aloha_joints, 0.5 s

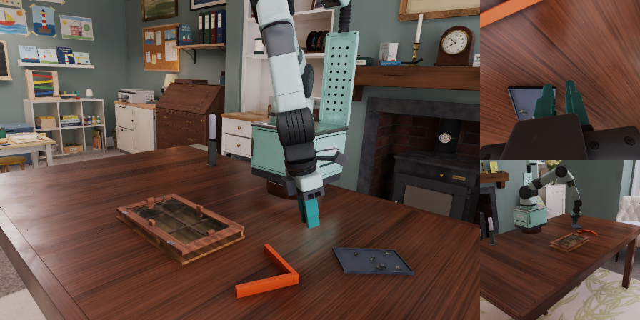R joints -21 53 20 108 -7 27 72, 318 270 77, -22 12 -97, -53 -85 2, 18. Camera 949 649 395, -70 -67 -25, -70 71 3
[-0.374, 0.924, 0.347, 1.887, -0.115, 0.479, 1.265, 0.19]

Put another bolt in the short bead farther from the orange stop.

[-0.787, 0.912, 0.197, 1.828, -0.253, 0.444, 1.368, 0.19]
